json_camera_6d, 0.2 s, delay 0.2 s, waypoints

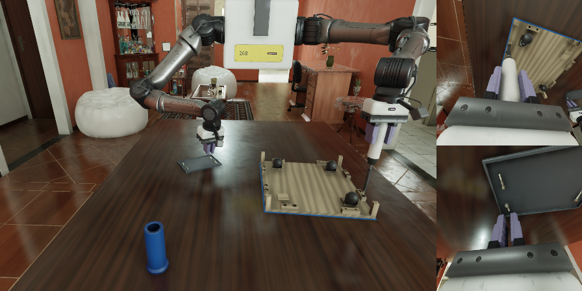R -38 15 1068, -12 82 55, -87 18 -46, 9. L 435 -20 724, -1 93 36, -100 -2 1, 30. Base. Camera 466, 1 -92 -39
{"right": {"position": [-0.038, 0.015, 1.068], "rotation": [0.479, 0.536, -0.696, -0.870, 0.184, -0.457], "gripper": 0.009}, "left": {"position": [0.435, -0.020, 0.724], "rotation": [-0.013, 0.361, -0.932, -1.000, -0.016, 0.007], "gripper": 0.030}, "base": [0.000, 0.000, 0.000]}

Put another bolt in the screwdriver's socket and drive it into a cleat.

{"right": {"position": [-0.037, 0.019, 1.067], "rotation": [0.483, 0.537, -0.691, -0.868, 0.188, -0.460], "gripper": 0.010}, "left": {"position": [0.435, -0.018, 0.724], "rotation": [-0.013, 0.361, -0.932, -1.000, -0.017, 0.007], "gripper": 0.001}, "base": [0.000, 0.000, 0.000]}
